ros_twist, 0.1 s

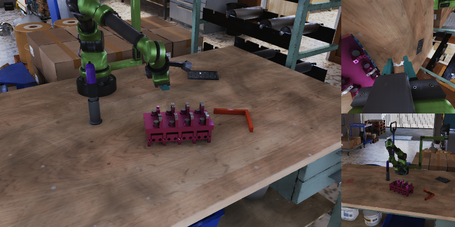R 391 100 161, -48 49 -73, -68 31 66, 30. Camera 1270 -463 631, -72 49 -49, 55 84 2

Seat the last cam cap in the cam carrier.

twist: {linear: {x: 0.053, y: -0.080, z: 0.003}, angular: {x: 0.41, y: -0.84, z: -0.23}}
gripper: {position: 0.026}
